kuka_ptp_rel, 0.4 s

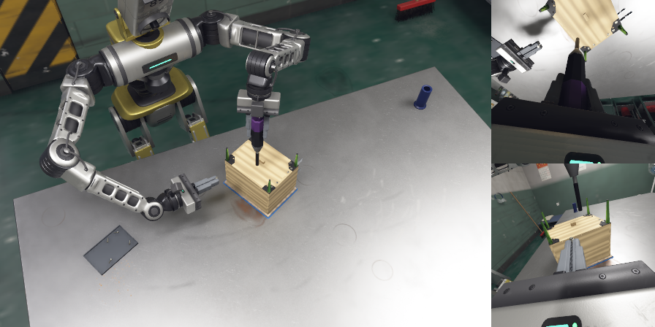R joints 92 36 -130 88 -143 -49 41, 458 -17 935, 0 100 -9, 100 0 0, 2. L joints 97 33 -64 91 90 -102 21, 492 116 1122, 24 -19 -95, 62 78 1, 34. Torso joints 383. Base. Camera 1176 -326 2148, -49 29 -82, 52 85 -1

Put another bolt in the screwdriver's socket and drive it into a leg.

R: PTP_REL {A1 -0.53, A2 -0.19, A3 0.04, A4 -0.39, A5 0.00, A6 -0.13, A7 -0.32}
R: GRIP(0.0)
L: PTP_REL {A1 2.46, A2 -12.57, A3 -2.09, A4 -3.06, A5 -1.19, A6 0.97, A7 9.52}
L: GRIP(23.6)
SET_torso({t1 3.6})
